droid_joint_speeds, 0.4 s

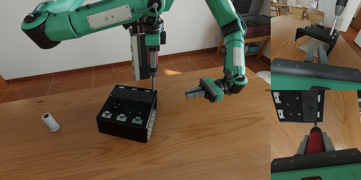R joints 69 29 -78 117 74 -99 9, 470 -66 308, 0 1 -100, -97 26 0, 36. L joints 24 32 -46 79 -48 59 -101, 542 74 161, -1 -100 -8, -100 1 0, 11. Torso joints 786. Camera 963 -194 624, -74 7 -67, 16 98 -8

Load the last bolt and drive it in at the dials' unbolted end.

[-0.01, 0.01, -0.04, -0.01, -0.03, 0.04, -0.01, 1.00, 0.00, 0.00, 0.00, 0.00, 0.00, 0.00, 0.00, 0.90, -0.001]
